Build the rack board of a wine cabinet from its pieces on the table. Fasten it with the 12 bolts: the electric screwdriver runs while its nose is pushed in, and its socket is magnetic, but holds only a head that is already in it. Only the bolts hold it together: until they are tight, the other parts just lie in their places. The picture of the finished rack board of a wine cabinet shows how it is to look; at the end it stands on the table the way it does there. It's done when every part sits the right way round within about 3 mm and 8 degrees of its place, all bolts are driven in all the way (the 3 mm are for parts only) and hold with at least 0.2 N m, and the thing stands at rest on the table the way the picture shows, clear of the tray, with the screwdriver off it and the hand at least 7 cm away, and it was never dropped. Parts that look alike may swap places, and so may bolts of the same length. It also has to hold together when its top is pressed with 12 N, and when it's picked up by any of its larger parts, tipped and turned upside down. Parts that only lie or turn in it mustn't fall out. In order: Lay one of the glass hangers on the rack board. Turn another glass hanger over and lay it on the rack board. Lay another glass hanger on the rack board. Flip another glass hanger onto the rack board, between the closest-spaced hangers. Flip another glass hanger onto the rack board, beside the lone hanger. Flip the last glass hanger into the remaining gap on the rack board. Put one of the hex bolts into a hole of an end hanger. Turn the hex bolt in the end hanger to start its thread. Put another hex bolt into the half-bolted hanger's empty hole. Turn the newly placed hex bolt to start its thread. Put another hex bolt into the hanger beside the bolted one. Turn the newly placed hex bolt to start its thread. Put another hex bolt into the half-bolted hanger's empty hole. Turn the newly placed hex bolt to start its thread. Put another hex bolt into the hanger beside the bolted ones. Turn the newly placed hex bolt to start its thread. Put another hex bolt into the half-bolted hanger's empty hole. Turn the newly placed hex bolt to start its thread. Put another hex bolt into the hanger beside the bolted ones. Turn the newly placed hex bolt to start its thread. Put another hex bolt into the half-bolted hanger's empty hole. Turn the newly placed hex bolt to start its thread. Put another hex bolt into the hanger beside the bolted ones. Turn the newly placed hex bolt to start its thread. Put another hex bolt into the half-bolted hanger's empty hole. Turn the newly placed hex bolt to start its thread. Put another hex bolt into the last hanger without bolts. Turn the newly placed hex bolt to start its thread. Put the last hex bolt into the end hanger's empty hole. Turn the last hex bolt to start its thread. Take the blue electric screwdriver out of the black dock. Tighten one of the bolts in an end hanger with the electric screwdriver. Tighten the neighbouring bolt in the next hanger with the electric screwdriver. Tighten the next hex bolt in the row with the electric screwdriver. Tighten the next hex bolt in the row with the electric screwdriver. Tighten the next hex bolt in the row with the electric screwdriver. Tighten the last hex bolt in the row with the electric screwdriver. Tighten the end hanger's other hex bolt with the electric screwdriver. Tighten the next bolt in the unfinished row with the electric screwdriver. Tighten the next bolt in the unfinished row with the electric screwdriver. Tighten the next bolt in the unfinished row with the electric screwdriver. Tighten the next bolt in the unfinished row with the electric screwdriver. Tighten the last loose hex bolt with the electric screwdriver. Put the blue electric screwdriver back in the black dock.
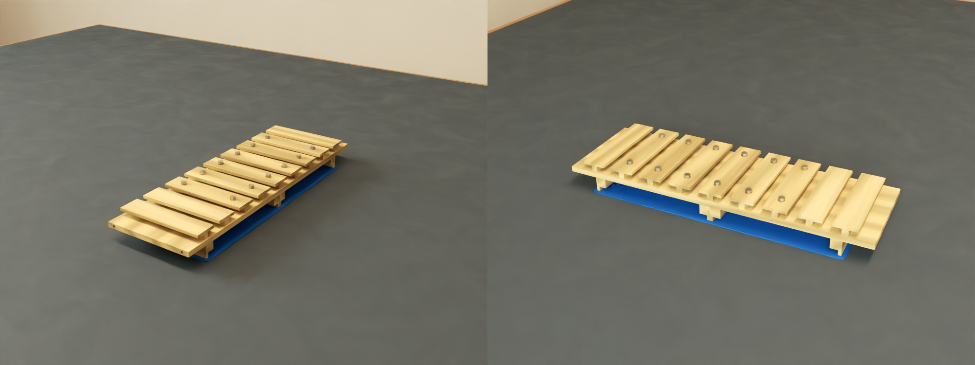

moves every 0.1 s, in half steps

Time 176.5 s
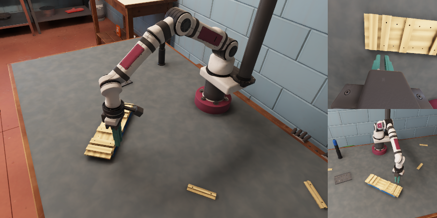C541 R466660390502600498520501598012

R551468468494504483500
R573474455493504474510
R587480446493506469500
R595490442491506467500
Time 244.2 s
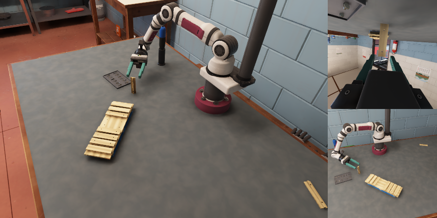C541 R472648481484511402599499484046

R500502500474500505500
hold
R500500500496500500500
hold
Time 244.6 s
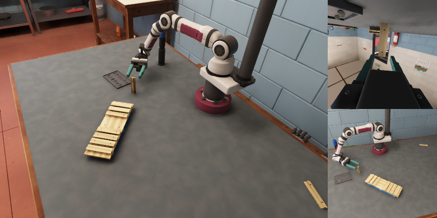C541 R472648481484499401599499484046

hold
hold
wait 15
R499500497
R497500492500502500500
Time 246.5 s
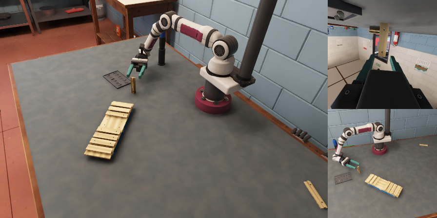C541 R472648481484498401599499484046

R495500490
R495500490500502500500
R497500492
hold
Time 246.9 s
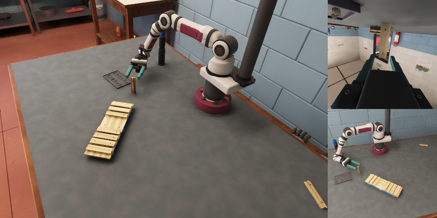C541 R471648479483498402598499483046

R501500498
R501500498
hold
hold
R500500500500500500472
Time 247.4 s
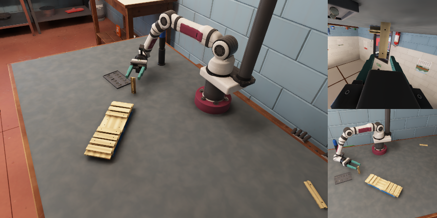C541 R471648478483498402598499483046

hold
hold
hold
hold
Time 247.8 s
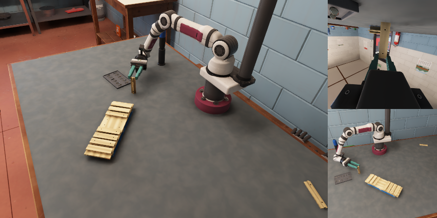C541 R471648478483498402598499483023

R500500500500500500492
hold
hold
R500500500500500500504
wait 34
R500498500
R500490500
R501482498501498503500
R498472493505496504500
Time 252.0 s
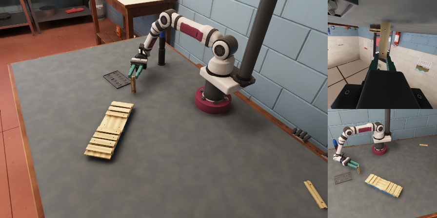C541 R471646478483499402599500483022

R500468483512490509500
R500472466522480515500
R502480451530472522500
R501488441539464528500
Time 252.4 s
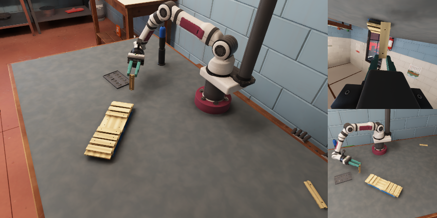C541 R471641472494512401599511496022

R504492435544462530500
R503494431548460531500
R501496430549458534500
R499498431549458534500
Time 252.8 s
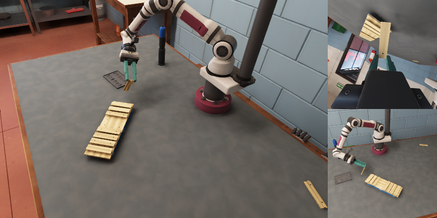C541 R472640458515544412591529530022

R499498431549460534500
R498498433547460533500
R498500433547460533500
R498502433547458533500
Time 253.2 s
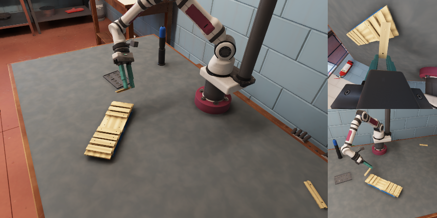C541 R471640445523575438569532565022

R499506431549458534500
R500514434547460533500
R499522435545462532500
R498534439542464529500
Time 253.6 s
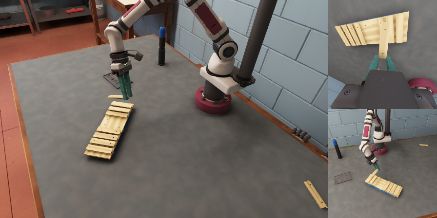C541 R471643431516595474540518590022

R499546448537468527500
R498556461526476521500
R499560474518484515500
R501554487510492508500
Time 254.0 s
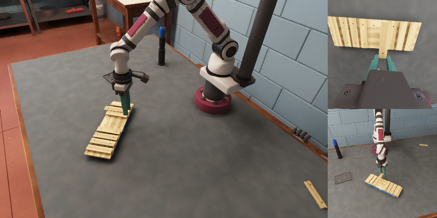C541 R470653422503600497521502598022

R499544497
R500534500
R500524500
hold
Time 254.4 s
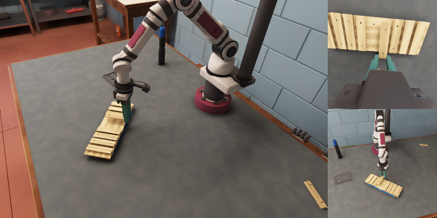C541 R470661422502600499520501598022

hold
R499500502
hold
hold
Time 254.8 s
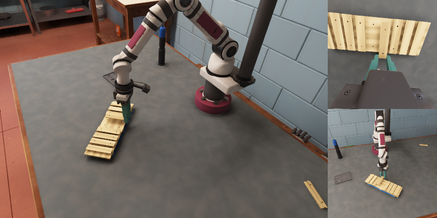C541 R470661422502600498520501598022

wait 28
R500506500
R500512500
R500514500
R500514500
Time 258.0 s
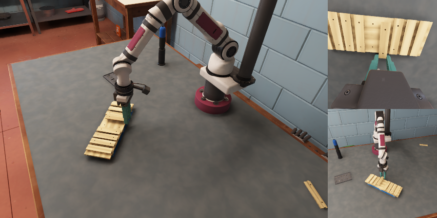C541 R470663422502600499520501598022

R503510499
R503506499
R501504498
R500504500
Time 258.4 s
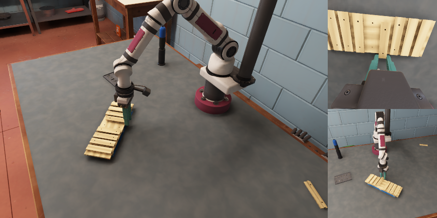C541 R470665422502600499520501598022

hold
R500500500500500500514
R500500500500500500507
hold
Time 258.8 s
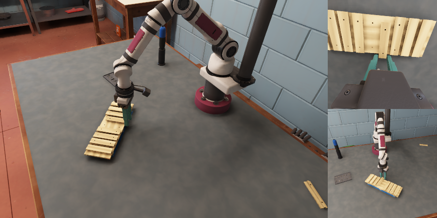C541 R470665422502600498520501598034

hold
hold
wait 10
R502500501
R507500498
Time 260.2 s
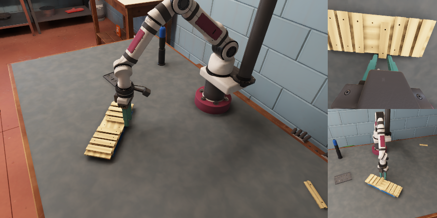C541 R470665422502600498520501598029

R511500498500498500500
R512500496
R510500497
hold
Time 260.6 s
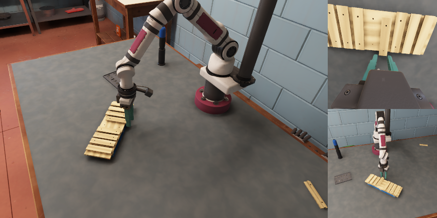C541 R473665421502600498519501598029

R502500501
R502500501501500503483
hold
R500500500500500500500
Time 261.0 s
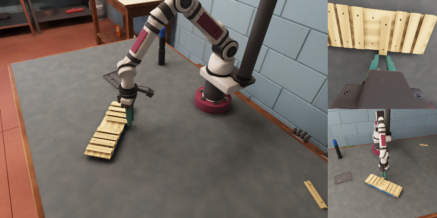C541 R473665421501600499519501598014

hold
hold
R496500500
R490500503
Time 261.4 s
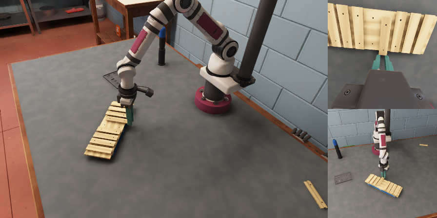C541 R473665421501600499519501598012

R486500503
R486500503
R490500503
R495500502
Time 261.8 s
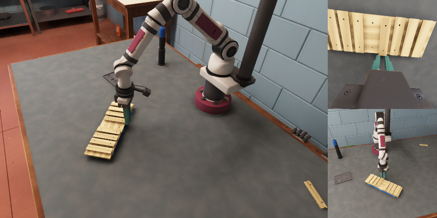C541 R470665422501600499519501598012

R496500500
hold
R498500499
R498500499
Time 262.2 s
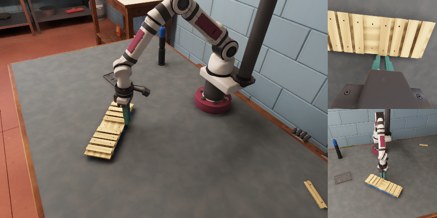C541 R470665422501600499519501598012

hold
R497500501
hold
hold
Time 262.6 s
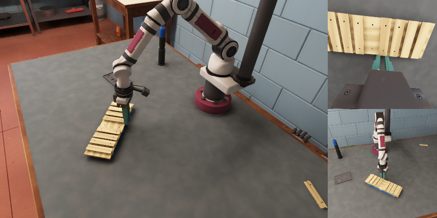C541 R469665422501600499519501598012

hold
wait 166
R504496500
R509492499
R510486497
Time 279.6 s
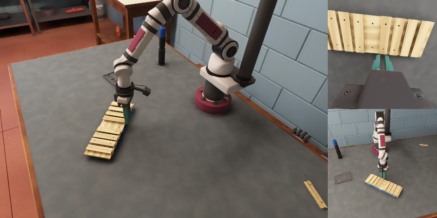C541 R470664422501600499519501598012

R509480499
R514474497
R522468493501500498500
R546470481500498496500
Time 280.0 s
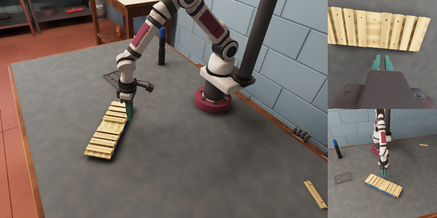C541 R474658421501600499519501598012

R572478470500496494500
R590484462501496492500
R599486459499494491538
R602488458497494490500
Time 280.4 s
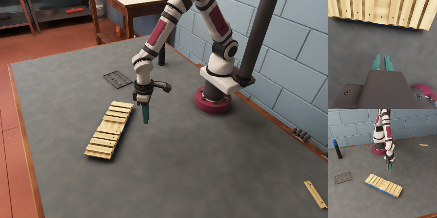C541 R492655413505600499516500599012

R603492456500496489500
R602494451500496489500
R604496448500494489500
R603496450498494489500
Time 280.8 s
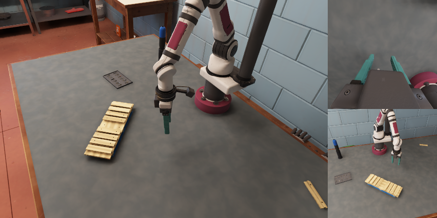C541 R513654403511599500512499599050

R604498452498496489500
R606500453498496489500
R605500450498494489500
R607500451498494489500
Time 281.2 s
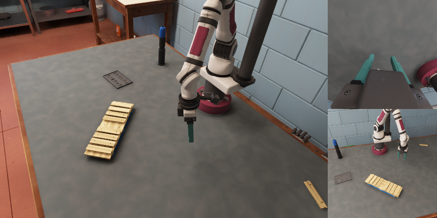C541 R534654394517599500508499600050

R607498451498496489500
R609496452498496489500
R608496454498496489500
R608498454498494489500
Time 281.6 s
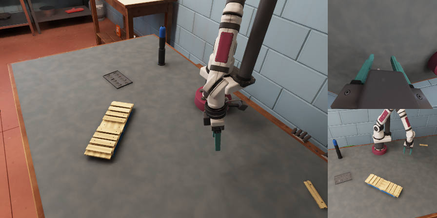C541 R556653384522598501505498600050

R609500452498494489500
R607502451498496489500
R606502453498496489500
R606502453498496489500
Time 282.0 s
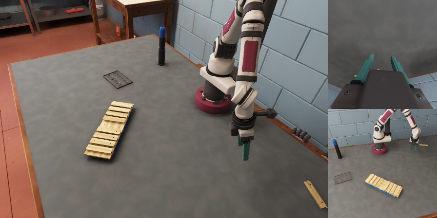C541 R578653375528596501501498600050

R606500453498496489500
R608500454498496489500
R608500454498494489500
R608504454498496489500
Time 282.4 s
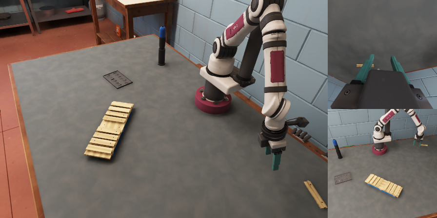C541 R599654366533594503497498600050

R604506452498496489500
R605508450498496489500
R603510450496496488500
R604512452496496488500
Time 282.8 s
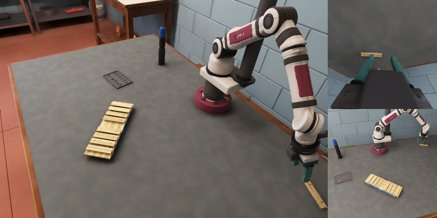C541 R620656356539592503494499600050

R603514456498496489500
R593518459497496490500
R581522463497496492500
R560528472498498493500
